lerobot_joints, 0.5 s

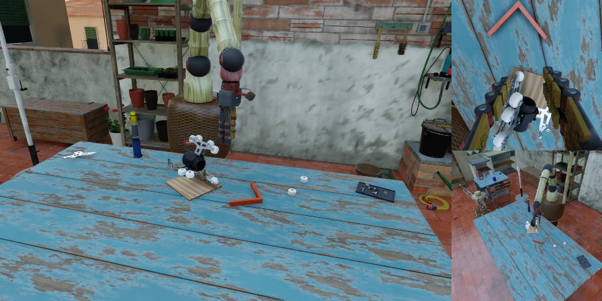R joints -30 15 30 87 -1 48 134, 537 290 262, 0 -2 -100, 97 -23 1, 50. Torso joints 273. Base. Camera 1550 519 664, -89 -21 -41, -24 97 2
{"j1.pos": -30.1, "j2.pos": 15.0, "j3.pos": 29.8, "j4.pos": 87.5, "j5.pos": -0.6, "j6.pos": 47.5, "j7.pos": 134.1, "grip.pos": 38, "t1.pos": 273.3, "forward.pos": 0.0, "left.pos": 0.0, "turn_left.pos": 0.0}

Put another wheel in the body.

{"j1.pos": -39.4, "j2.pos": 21.8, "j3.pos": 29.9, "j4.pos": 82.3, "j5.pos": 0.0, "j6.pos": 45.6, "j7.pos": 140.9, "grip.pos": 38, "t1.pos": 273.3, "forward.pos": 0.0, "left.pos": 0.0, "turn_left.pos": 0.0}
